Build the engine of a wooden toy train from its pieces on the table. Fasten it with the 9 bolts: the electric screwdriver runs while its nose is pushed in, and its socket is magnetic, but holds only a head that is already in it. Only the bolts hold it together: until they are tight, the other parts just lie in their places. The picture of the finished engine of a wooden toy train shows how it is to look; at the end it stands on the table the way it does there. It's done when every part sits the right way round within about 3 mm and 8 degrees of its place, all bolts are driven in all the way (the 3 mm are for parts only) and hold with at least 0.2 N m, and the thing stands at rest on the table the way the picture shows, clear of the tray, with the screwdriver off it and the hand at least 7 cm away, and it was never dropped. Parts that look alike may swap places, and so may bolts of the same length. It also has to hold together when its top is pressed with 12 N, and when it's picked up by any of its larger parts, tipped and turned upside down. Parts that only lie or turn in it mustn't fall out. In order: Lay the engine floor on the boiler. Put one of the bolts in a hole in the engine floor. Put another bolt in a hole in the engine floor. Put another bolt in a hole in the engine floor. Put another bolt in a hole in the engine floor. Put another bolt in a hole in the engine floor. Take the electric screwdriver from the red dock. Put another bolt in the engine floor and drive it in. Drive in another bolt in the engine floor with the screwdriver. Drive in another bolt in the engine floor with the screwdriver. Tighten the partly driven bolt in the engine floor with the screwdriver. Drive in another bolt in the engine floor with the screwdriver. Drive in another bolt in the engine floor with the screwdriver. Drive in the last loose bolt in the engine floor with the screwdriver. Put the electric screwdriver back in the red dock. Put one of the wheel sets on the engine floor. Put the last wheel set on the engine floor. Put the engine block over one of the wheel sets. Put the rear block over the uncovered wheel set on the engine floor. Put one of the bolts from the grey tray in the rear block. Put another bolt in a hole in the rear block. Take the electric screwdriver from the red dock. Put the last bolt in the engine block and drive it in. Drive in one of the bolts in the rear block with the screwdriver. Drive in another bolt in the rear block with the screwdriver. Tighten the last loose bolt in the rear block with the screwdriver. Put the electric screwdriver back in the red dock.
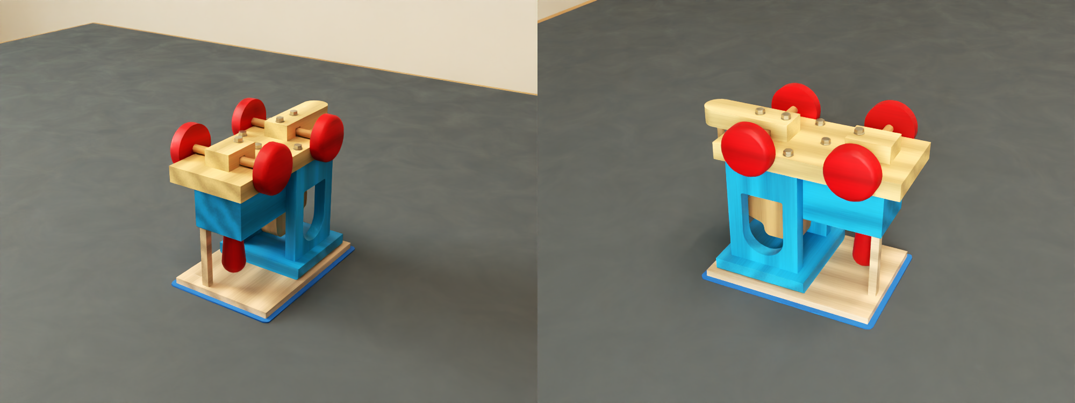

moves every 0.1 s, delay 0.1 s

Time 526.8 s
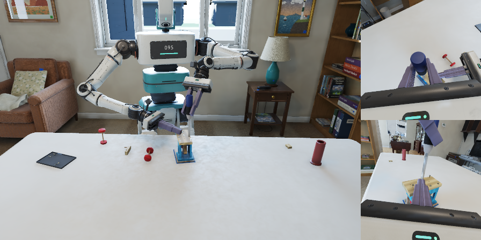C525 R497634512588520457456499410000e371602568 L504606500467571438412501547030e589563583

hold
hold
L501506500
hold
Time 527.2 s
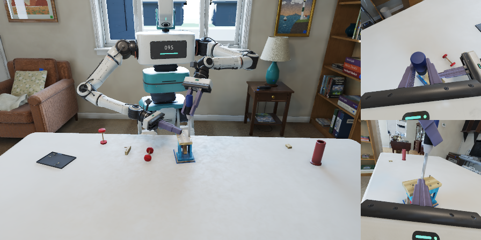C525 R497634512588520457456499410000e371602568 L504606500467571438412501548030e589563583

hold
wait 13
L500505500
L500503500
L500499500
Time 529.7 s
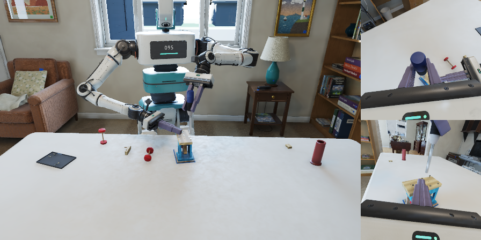C525 R497634512588520457456499410000e371602568 L505600494467571438412501548030e587560580

L500508495
L499506499
L500504500
L501502500
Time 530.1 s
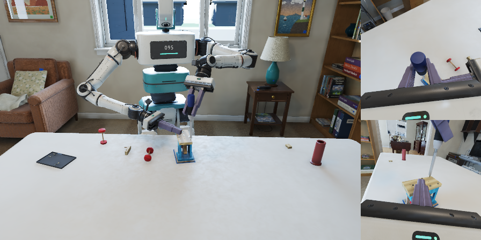C525 R497634512588520457456499410000e371602568 L505603491467571438412501548030e586561580

L501502501
L500504501
L500505500
L500506500
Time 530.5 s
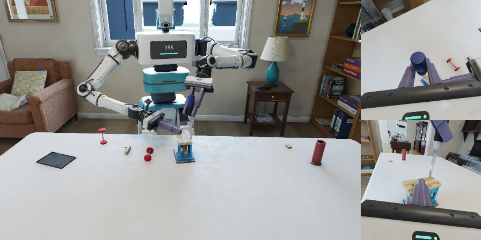C525 R497634512588520457456499410000e371602568 L505604491467571437412501548030e586562580

L500507500
L500507500
L500507500
hold
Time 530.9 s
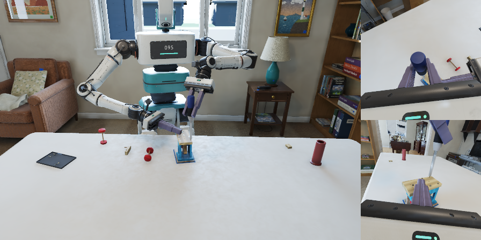C525 R497634512588520457456499410000e371602568 L505605491467571438412501548030e586562580

L500505500
hold
L500505500
hold
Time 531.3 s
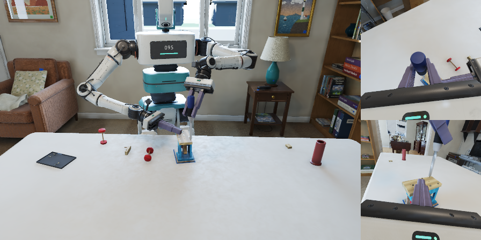C525 R497634512588520457456499410000e371602568 L505605491467571438412501548030e586562580

hold
hold
hold
L500505500
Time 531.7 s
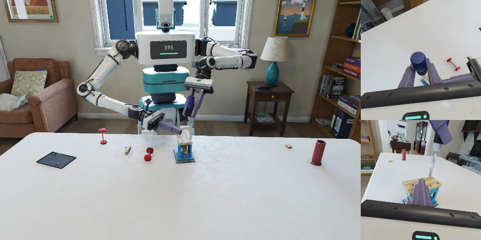C525 R497634512588520457456499410000e371602568 L505605491467571438412501548030e586562580

hold
L500505500
L500506500
hold
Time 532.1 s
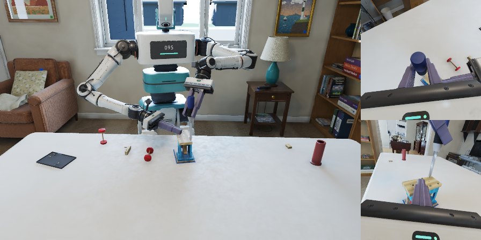C525 R497634512588520457456499410000e371602568 L505605491467571438412501548030e586562580

hold
hold
L500506500
hold
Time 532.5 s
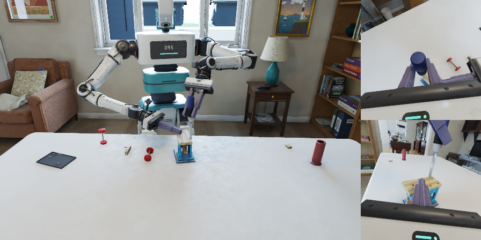C525 R497634512588520457456499410000e371602568 L505605491467571438412501548030e586562580

hold
hold
L501506500
hold
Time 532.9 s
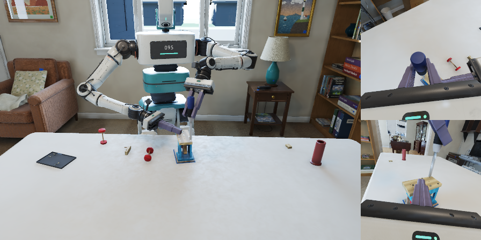C525 R497634512588520457456499410000e371602568 L505605491467571438412501548030e586562580

L500506500
L500506500
hold
hold
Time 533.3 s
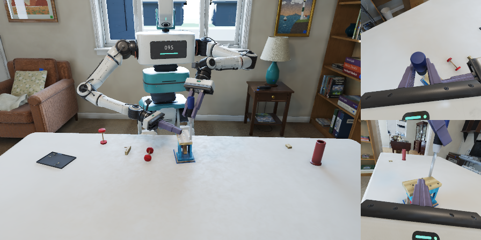C525 R497634512588520457456499410000e371602568 L505606491467571438412501548030e586563580

L501507500
hold
hold
hold
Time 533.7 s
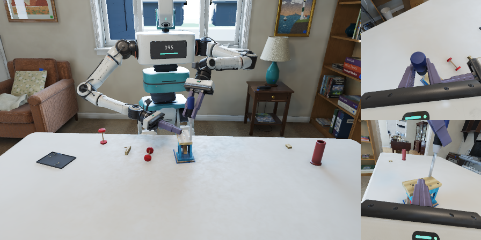C525 R497634512588520457456499410000e371602568 L505606491467571438412501548030e586563580

hold
hold
L500507499
L500507500
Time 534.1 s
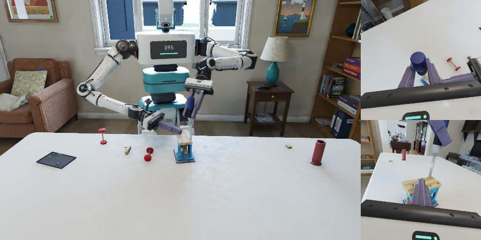C525 R497634512588520457456499410000e371602568 L505606491467571438412501548030e586563580

hold
hold
L500507500
hold
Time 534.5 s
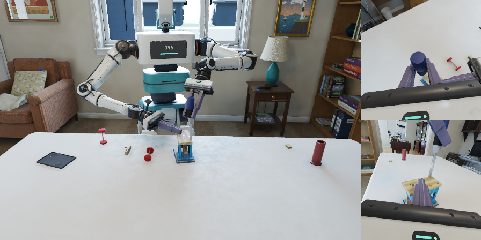C525 R497634512588520457456499410000e371602568 L505606491467571438412501548030e586563580

hold
hold
hold
hold
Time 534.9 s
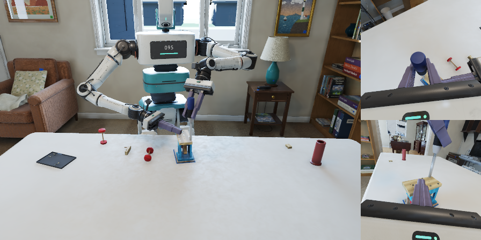C525 R497634512588520457456499410000e371602568 L505606491467571438412501548030e586563580

hold
hold
hold
hold
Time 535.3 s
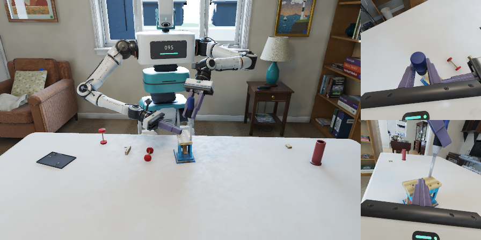C525 R497634512588520457456499410000e371602568 L505606491468571437412501547030e586563580

hold
hold
hold
hold
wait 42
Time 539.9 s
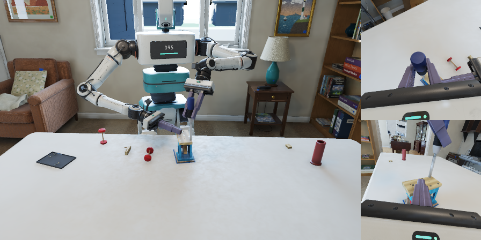C525 R497634512588520457456499410000e371602568 L505606491467571438412501548030e586563580

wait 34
L500504500
L500502500
L500499500
L500494500
L500489500
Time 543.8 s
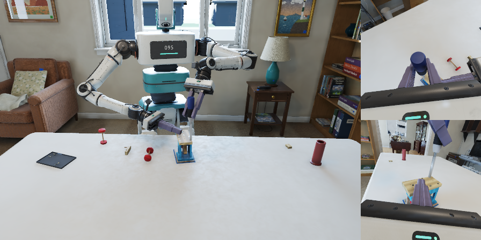C525 R498634512588520457456499410000e371602568 L505606491467571438412501548030e586562580

L500483501
L499485501
L500491500
L500495499
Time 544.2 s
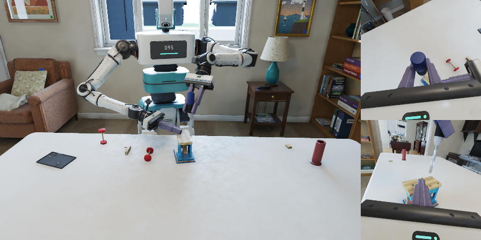C525 R497634512588520457456499410000e371602568 L505600492467571438412501548030e586559580

hold
hold
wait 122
L501500500
R500500501 L508500500500498500500
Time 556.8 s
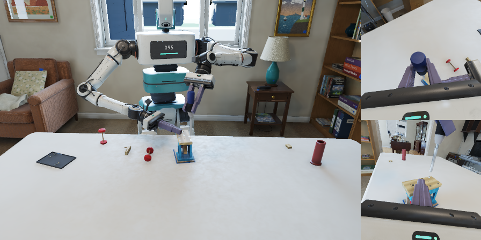C525 R497634512588520457456499410000e371602568 L505600491467571438412501548030e586559580

R500496501 L518499499501496500500
R499490501 L532497498502493500500
R496483501 L544496498503491499500
R490479504 L549497499503489499500
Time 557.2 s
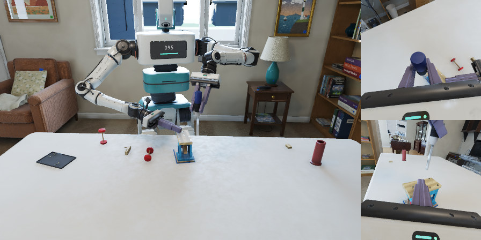C525 R497630512588521457456499410000e369597565 L518599491474573437408500539030e591558584

R483478507500499501509 L551497499503488499500
R473484509500497502500 L552498498503488499500
R465493510499496504518 L552498496502488499500
R459503511498496505500 L552497496502487499500
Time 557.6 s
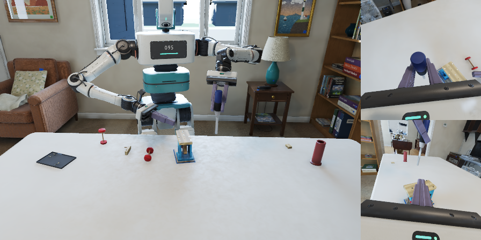C525 R485623516588524459459497409001e358586568 L541598490486576436402500522030e596557592

R456510511499495506527 L552496498502487499500
R454513511499494506500 L552496498501488499500
R455512511498494506510 L552497497501488499500
R454513511498494506500e483483529 L553497497501488499500
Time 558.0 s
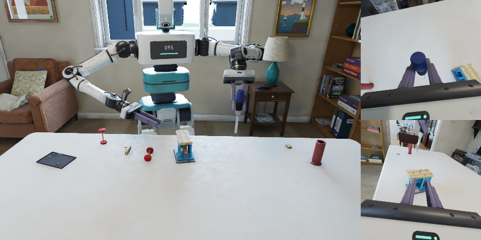C525 R465628521589531466467492406038e348582584 L564597489499577437400500503030e600555597

R453513510499494506510 L554497497500487499500
R452513510499494506500 L554498498500487499500
R452513511498494506510e490478518 L553497498500488499500
R452513509498494506500 L553496497500488499500
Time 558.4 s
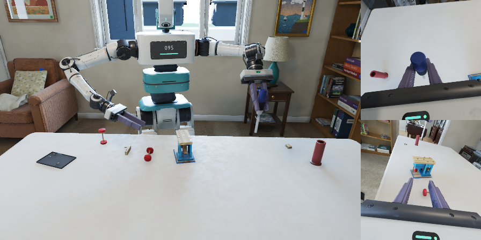C525 R447633525588538473476488404057e343573591 L585596488510578438401501486030e602555600

R452513508498494506510 L552496497499487499500
R452513509498494505500 L551496498499487499500
R453513510499494505510e499504522 L551495499498488499500
R452513510499494506500e502514525 L552494499498488499500
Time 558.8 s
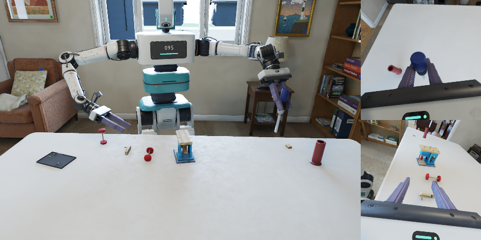C525 R424639530587546481488483402078e340567600 L611595487523577440406502466030e602554601

R451514509499493506510e503518522 L553496499498487498500
R451514510499493506500 L552497498498488498500
R452514510499494505509e503512510 L551497498498488498500
R454514511499494505500 L552495498497488499500
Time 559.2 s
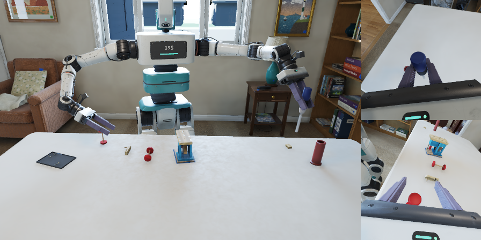C525 R403644534584553489500481402097e341573607 L634593486535575444414502449030e601553598

R458512510499494505504 L551495498497488498500
R468508507499495504500 L546498498497489498500
R479505504500497502500 L538502498497491498500
R490503502 L525508498498494498500
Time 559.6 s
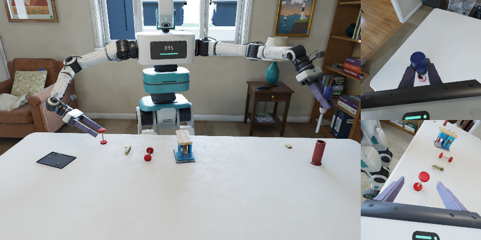C525 R389648537582557495508480402101e341574606 L654593486545572447423501436030e596553591

L512513499499497499500
L503513499
L500509500
L498504500
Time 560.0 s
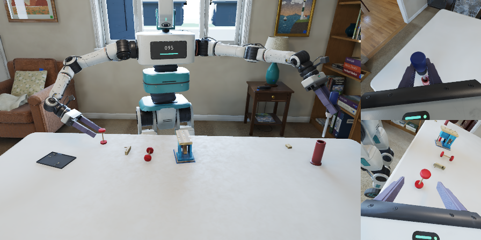C525 R389648537582557495508480402101e341574606 L657598485547571448425501434030e595555589

hold
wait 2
L500499500
R499499500
Re500505504 L499498500
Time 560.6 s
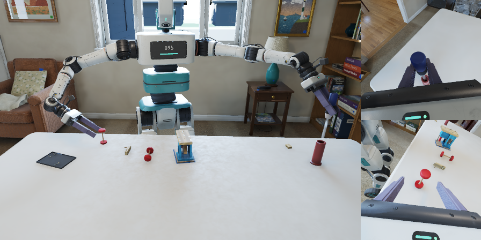C525 R388648537582557495508480402101e341574606 L657599485547571448425501434030e595555589

Re499509506
Re499511506
Re499511506 L500499500
R500500500e500511505
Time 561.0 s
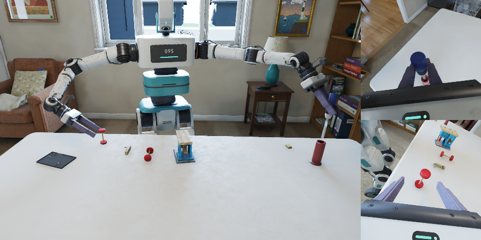C525 R388648537582558495508480402101e341578608 L657599485547571448425501434030e595558589

R500501501 L500500500
hold
hold
hold
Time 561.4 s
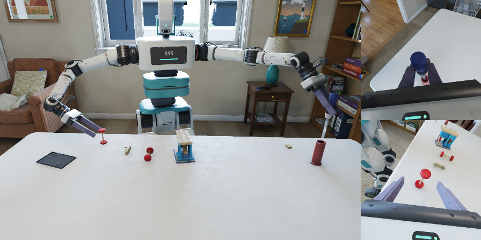C525 R388648537582557495508480402101e341580609 L657599485547571448425501434030e594559588

hold
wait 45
L499501500
L499504500
L500508501
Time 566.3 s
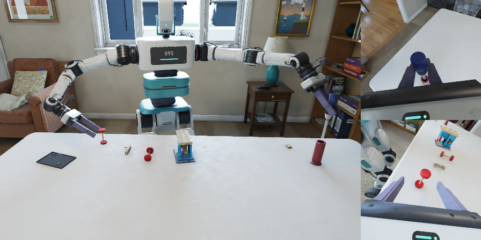C525 R388648537582557495508480402101e341580609 L657600485547571448425501434030e594560588

L500511501
L499515500499500500500
L499518500
L500521501
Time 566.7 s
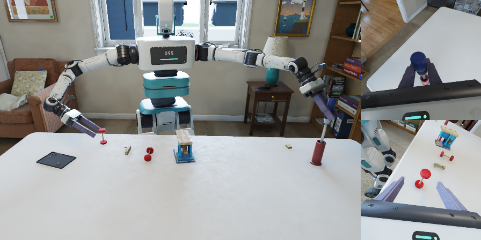C525 R388648537582557495508480402101e341580609 L657607485547571447425501434030e595563590

L500524500
L500526500
L500527500
L500525501
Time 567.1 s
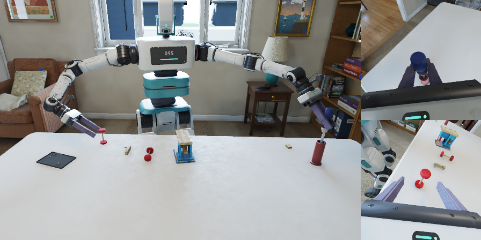C525 R388648537582557495508480402101e341580609 L657618485547571447425501434030e594568589

L499522501
L499517501
L499513501
L499509500
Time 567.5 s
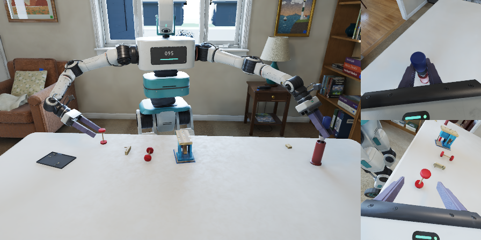C525 R388648537582557495508480402101e341580609 L657627486547571447425501434030e594571589

L499507500
L499506500
L500505500
L501503500
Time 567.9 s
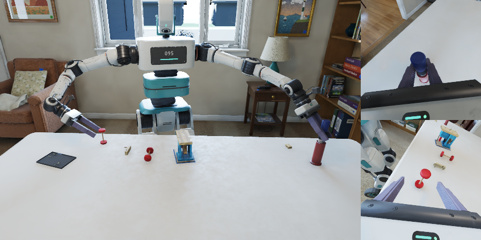C525 R388648537582557495508480402101e341580609 L657630486547571447425501434030e593573588

L500502499
hold
hold
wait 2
L500501500500500500522
